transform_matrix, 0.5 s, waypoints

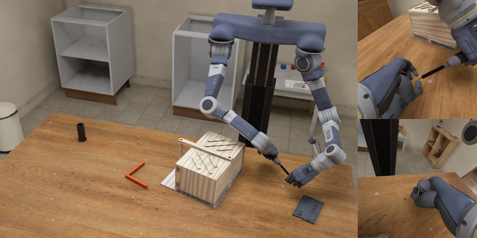R 295 79 59, -21 -20 -96, -78 62 4, 0, tips 35 64 103, 20 38 68, 6 36 68, -10 33 63, -22 31 61. L 440 226 69, -35 -27 -90, -70 71 5, 4, tips 18 -33 106, 18 -61 108, 6 -44 73, -10 -41 62, -22 -40 56. Base. Camera 1864 80 1230, -81 -23 -53, -28 96 2
right matrix: -0.586 -0.783 -0.206 0.295 -0.758 0.620 -0.203 0.079 0.287 0.037 -0.957 0.059; gripper: 0.000; thumb: 0.035 0.064 0.103; index: 0.020 0.038 0.068; middle: 0.006 0.036 0.068; ring: -0.010 0.033 0.063; little: -0.022 0.031 0.061
left matrix: -0.628 -0.697 -0.345 0.440 -0.644 0.715 -0.272 0.226 0.436 0.051 -0.898 0.069; gripper: 0.004; thumb: 0.018 -0.033 0.106; index: 0.018 -0.061 0.108; middle: 0.006 -0.044 0.073; ring: -0.010 -0.041 0.062; little: -0.022 -0.040 0.056
base: 0.000 0.000 0.000

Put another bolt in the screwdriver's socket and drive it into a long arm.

right matrix: -0.593 -0.778 -0.209 0.289 -0.752 0.627 -0.201 0.070 0.287 0.038 -0.957 0.069; thumb: 0.034 0.064 0.102; index: 0.021 0.045 0.060; middle: 0.005 0.044 0.060; ring: -0.010 0.043 0.053; little: -0.022 0.041 0.046
left matrix: -0.635 -0.698 -0.331 0.451 -0.642 0.715 -0.276 0.234 0.429 0.037 -0.902 0.082; thumb: 0.017 -0.033 0.106; middle: 0.006 -0.044 0.074; ring: -0.010 -0.041 0.065; little: -0.022 -0.039 0.059
